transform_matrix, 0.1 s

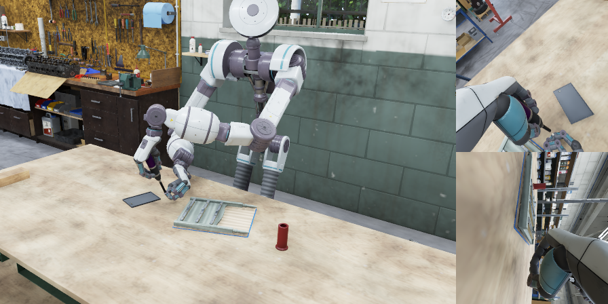R 677 -52 797, 83 -14 -53, 27 95 17, 0, tips 24 51 133, 28 66 135, 9 54 87. L 751 -68 951, -43 7 -90, -88 19 44, 23, tips 21 -31 153, 35 -72 154, 8 -75 154. Base. Camera 1921 1086 1608, -79 -52 -33, -56 83 3
right matrix: -0.482 0.266 0.835 0.677 0.288 0.948 -0.136 -0.052 -0.827 0.175 -0.534 0.797; gripper: 0.000; thumb: 0.024 0.051 0.133; index: 0.028 0.066 0.135; middle: 0.009 0.054 0.087
left matrix: -0.201 -0.878 -0.434 0.751 -0.979 0.189 0.072 -0.068 0.018 0.439 -0.898 0.951; gripper: 0.023; thumb: 0.021 -0.031 0.153; index: 0.035 -0.072 0.154; middle: 0.008 -0.075 0.154
base: 0.000 0.000 0.000

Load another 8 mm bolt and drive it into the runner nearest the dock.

right matrix: -0.482 0.266 0.835 0.677 0.288 0.948 -0.136 -0.052 -0.827 0.175 -0.534 0.798; thumb: 0.025 0.055 0.131; index: 0.028 0.064 0.134; middle: 0.009 0.054 0.086
left matrix: -0.201 -0.879 -0.433 0.749 -0.979 0.189 0.073 -0.067 0.018 0.439 -0.899 0.950; gripper: 0.007; thumb: 0.025 -0.066 0.141; index: 0.031 -0.058 0.148; middle: 0.007 -0.054 0.143
